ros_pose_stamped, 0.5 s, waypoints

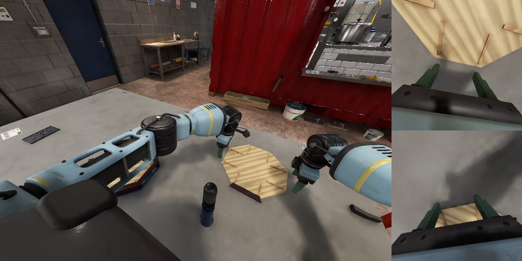R 663 -162 29, 0 -1 -100, -100 4 0, 79. L 675 158 29, 0 0 -100, -100 3 0, 79. Base. Head 31 38. Camera 200 44 529, 67 40 -62, 51 -86 0
right_pose: {position: {x: 0.6631, y: -0.1616, z: 0.0292}, orientation: {x: 0.694, y: -0.720, z: 0.001, w: 0.004}}
right_gripper: {position: 0.0791}
left_pose: {position: {x: 0.6754, y: 0.1584, z: 0.0286}, orientation: {x: 0.698, y: -0.717, z: -0.002, w: 0.001}}
left_gripper: {position: 0.0793}
base: {forward: 0.0000, left: 0.0000, turn_left: 0.000}
head: {pan: 0.534, tilt: 0.671}

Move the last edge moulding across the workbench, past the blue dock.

right_pose: {position: {x: 0.6642, y: -0.1555, z: 0.0179}, orientation: {x: 0.694, y: -0.720, z: 0.001, w: 0.004}}
left_pose: {position: {x: 0.6754, y: 0.1549, z: 0.0167}, orientation: {x: 0.698, y: -0.717, z: -0.002, w: 0.001}}
base: {forward: -0.0001, left: 0.0001, turn_left: 0.000}
